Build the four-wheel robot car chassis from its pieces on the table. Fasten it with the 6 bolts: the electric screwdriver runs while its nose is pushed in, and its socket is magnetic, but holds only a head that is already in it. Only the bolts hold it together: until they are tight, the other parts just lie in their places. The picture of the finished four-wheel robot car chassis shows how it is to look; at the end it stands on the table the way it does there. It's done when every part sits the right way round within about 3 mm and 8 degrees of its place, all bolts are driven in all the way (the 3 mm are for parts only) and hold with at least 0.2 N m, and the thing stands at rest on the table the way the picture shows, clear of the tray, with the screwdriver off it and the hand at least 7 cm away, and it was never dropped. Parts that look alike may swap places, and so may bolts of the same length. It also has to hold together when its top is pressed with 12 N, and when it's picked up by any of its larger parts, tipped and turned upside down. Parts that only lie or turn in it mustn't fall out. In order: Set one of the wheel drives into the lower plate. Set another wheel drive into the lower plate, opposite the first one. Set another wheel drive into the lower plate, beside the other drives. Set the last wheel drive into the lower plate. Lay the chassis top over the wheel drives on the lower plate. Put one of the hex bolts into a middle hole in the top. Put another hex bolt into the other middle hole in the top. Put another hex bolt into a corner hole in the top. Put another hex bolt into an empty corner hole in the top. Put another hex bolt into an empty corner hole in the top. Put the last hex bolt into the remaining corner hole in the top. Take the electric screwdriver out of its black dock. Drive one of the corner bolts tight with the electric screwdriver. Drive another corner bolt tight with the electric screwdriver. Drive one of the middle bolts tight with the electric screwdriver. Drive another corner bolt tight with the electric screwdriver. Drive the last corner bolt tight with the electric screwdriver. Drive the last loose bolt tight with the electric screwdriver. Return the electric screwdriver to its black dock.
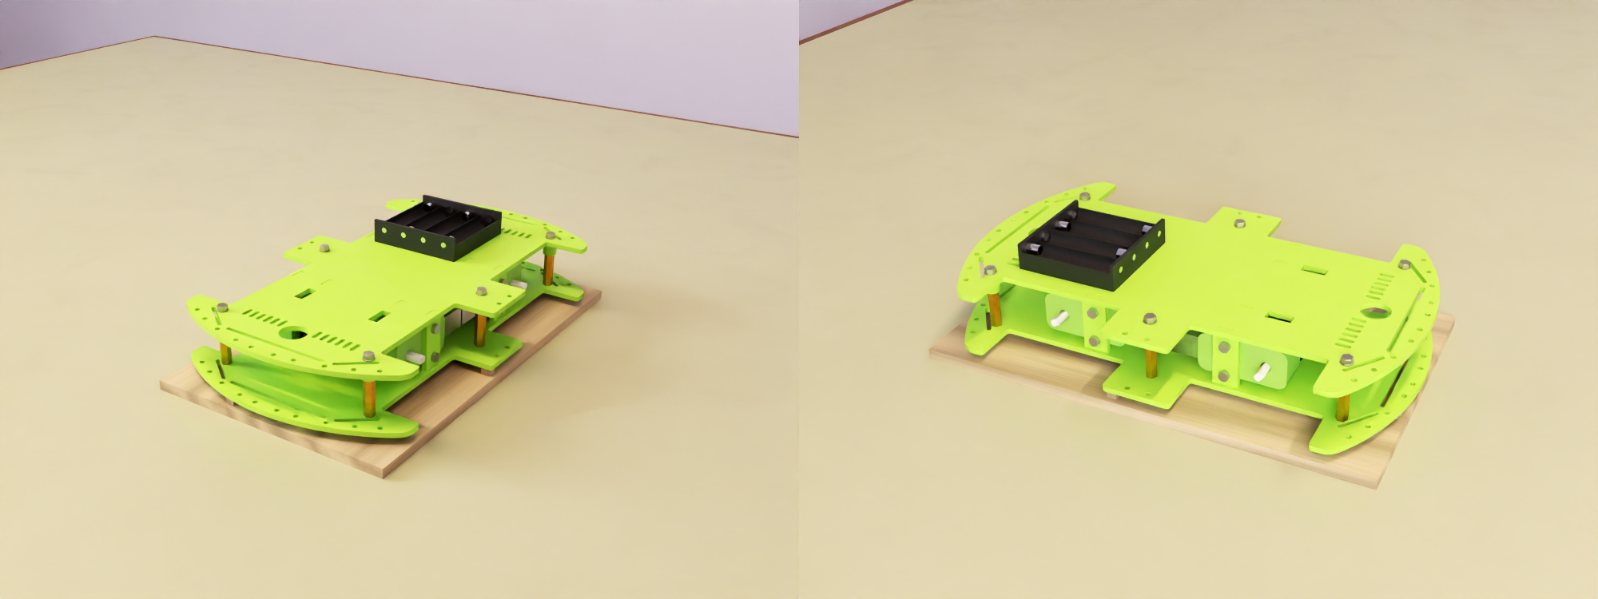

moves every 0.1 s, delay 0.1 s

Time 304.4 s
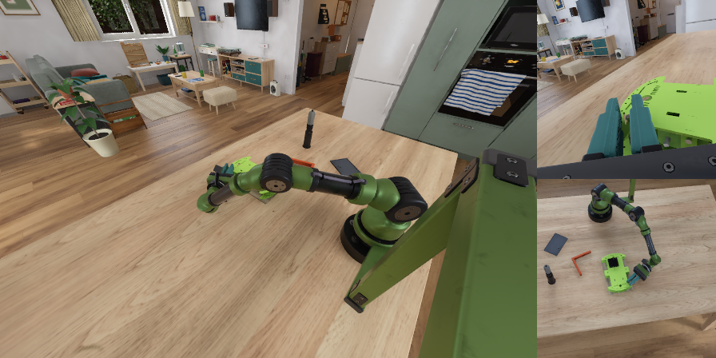C543 R458623406518506598598500482014e504570330

R512473494501505506500
R524473503503510512500
R536479515505516517500
R542486523507520520500
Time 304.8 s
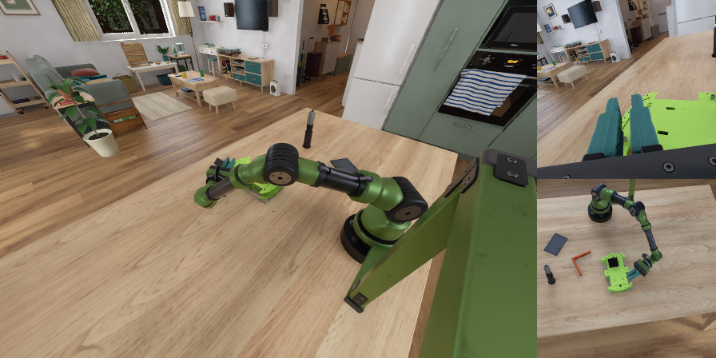C543 R465612405527507596595513472014e507559329

R541490523509521521500
R537492518510520521505
R535493514511520520500e502501518
R534495511512520520504
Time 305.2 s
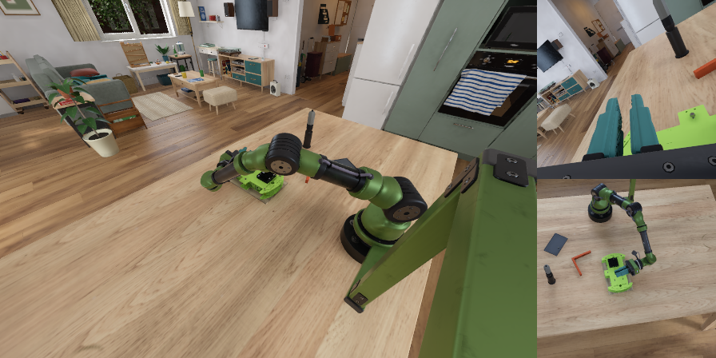C543 R482608413553506585574545451014e508559336

R534497509512520520500
R534499506512520520505
R534499505513520519500
R535500504513520518503
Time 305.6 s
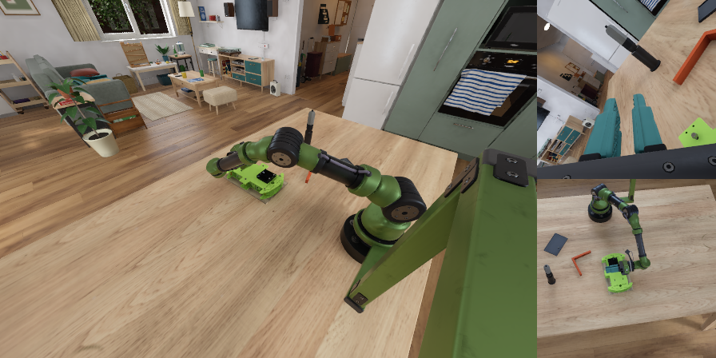C543 R497607417573511567540573444018e510558342

R536501502513521518500
R536502500513521517500
R536504500513522516500
R537505500513523516503
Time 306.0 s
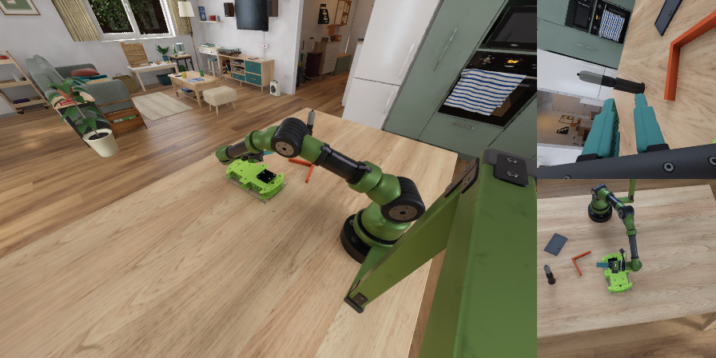C543 R511607417585519548508588452021e513556347

R537506499513523515500
R536507498513523514500
R534509497513524513500
R533509498513524513500e520488522
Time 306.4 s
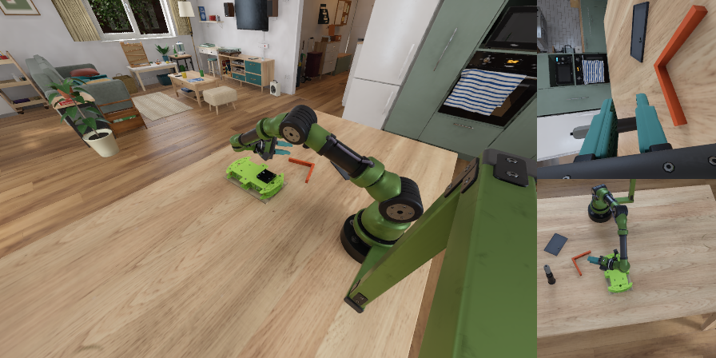C543 R528610416592533519471593478024e520550357

R531509498513525513500
R529508498513525512505
R527508498513525511500
R526509499513525511500
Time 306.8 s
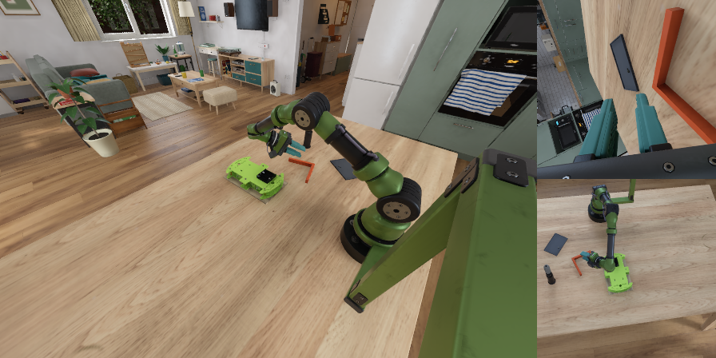C543 R541614415587548494452587511024e530545365

R525508499513526511500
R524507500513526510497
R523506500513525510500
R523505501513525509500
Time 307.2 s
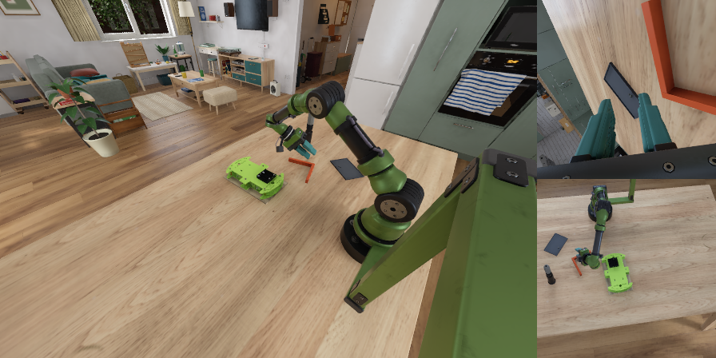C543 R552617415572564474451574546029e540539370

R522505501513526509500
R521505501513526509500
R520504501513526508500
R519503501512527508500
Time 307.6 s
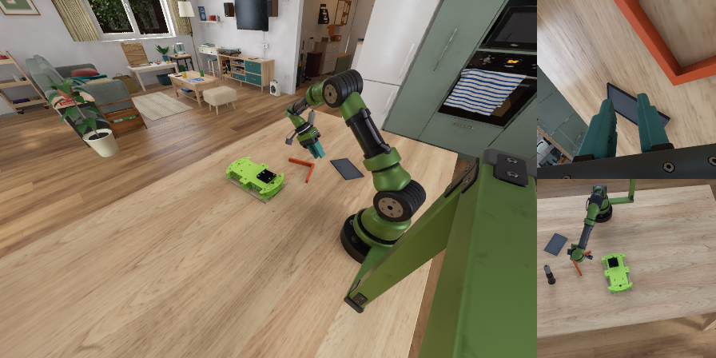C543 R562620415551578464466556575026e550533371

R519503503512527508500
R519503504513527508500
R518504504513526508500
R518503504512526507500
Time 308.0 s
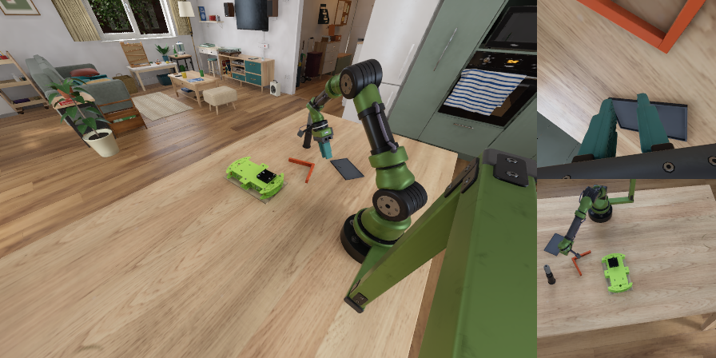C543 R570621416526590465495538592026e559528370

R518502505511527507500
R518502506512527507500
R517502507512527507500
R517502507512527507500
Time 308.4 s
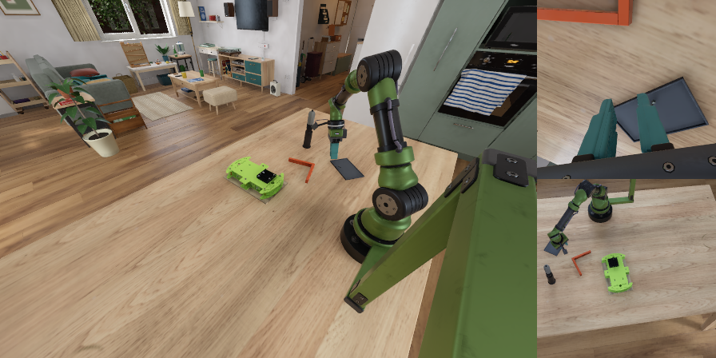C543 R577622418504597475530522593026e566524367

R518501507511527507500
R517504506511526506500e516493493
R514512505509522505500
R510519504507516503500
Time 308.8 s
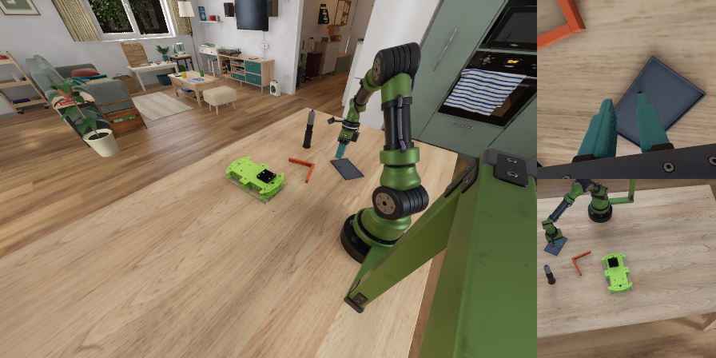C543 R584623420489599491559513580026e571521365

R506523501
R502519499501502501500
R500509499
R500502500
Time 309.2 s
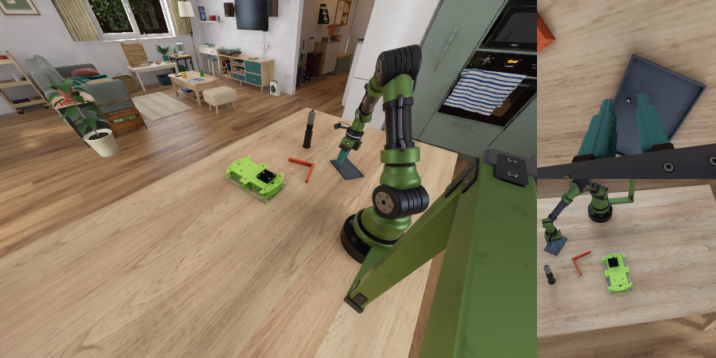C543 R587632421485599499570511570026e573523368

hold
hold
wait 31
R499499501500498500500
R498496501501494500500
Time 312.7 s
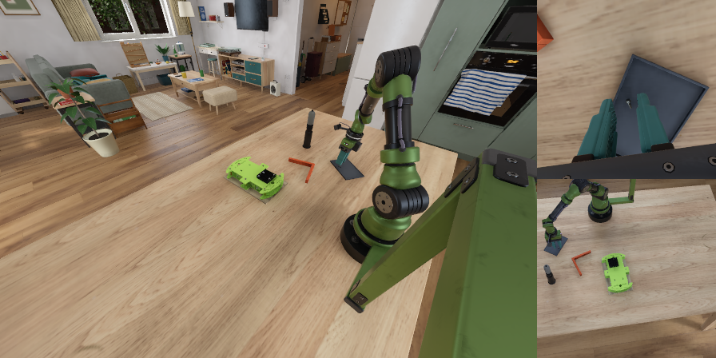C543 R587632421485599499569511572026e573523368

R497497501501492500500
R497502501501493500500
R497505501500495500500
hold
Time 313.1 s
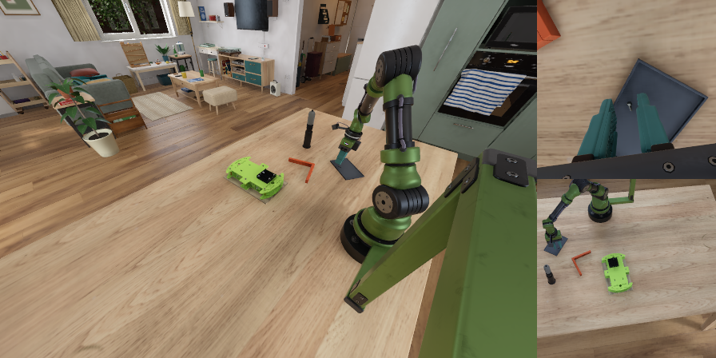C543 R586632422485599499562510578026e573523369

hold
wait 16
R500500500500500500486
R500502501
R500505501
